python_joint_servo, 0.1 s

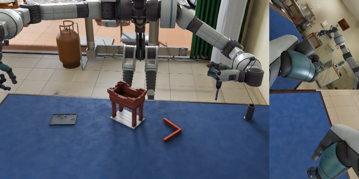R joints 127 65 -93 72 90 -83 48, 785 -577 1084, -24 40 -88, 72 -53 -44, 8, tips 22 38 153, 23 79 155, 9 55 93. L joints 29 60 5 94 150 -92 9, 502 404 1068, -65 -76 0, -76 65 2, 0, tips 48 -80 125, 30 -52 80, 8 -50 80. Torso joints 440. Base. Camera 1868 114 1803, -83 -7 -55, -8 100 0
right.servo_j([2.208, 1.139, -1.624, 1.249, 1.577, -1.448, 0.840])
right.gripper.move(0.008)
right.move_thumb(0.022, 0.038, 0.153)
right.move_index(0.023, 0.079, 0.155)
right.move_middle(0.009, 0.055, 0.093)
left.servo_j([0.511, 1.043, 0.080, 1.638, 2.623, -1.608, 0.159])
left.gripper.move(0.000)
left.move_thumb(0.048, -0.080, 0.125)
left.move_index(0.030, -0.052, 0.080)
left.move_middle(0.008, -0.050, 0.080)
torso.move(0.440)
base.move(0.000, 0.000, 0.000)

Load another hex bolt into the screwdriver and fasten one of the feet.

right.servo_j([2.208, 1.140, -1.624, 1.250, 1.576, -1.448, 0.841])
right.move_index(0.024, 0.078, 0.154)
right.move_middle(0.009, 0.054, 0.092)
left.servo_j([0.511, 1.045, 0.082, 1.640, 2.620, -1.609, 0.156])
left.move_thumb(0.045, -0.093, 0.115)
left.move_index(0.031, -0.056, 0.066)
left.move_middle(0.007, -0.055, 0.073)
base.move(0.000, 0.003, 0.000)
